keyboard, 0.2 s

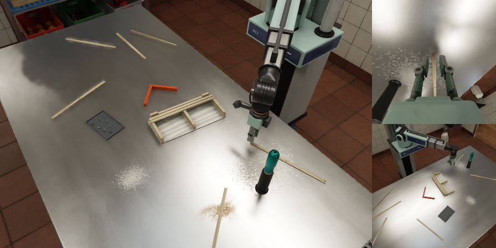R 264 939 766, -1 100 0, 59 1 81, 25. Base. Camera 987, 0 75 66, 100 0 0

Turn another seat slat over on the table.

> z4
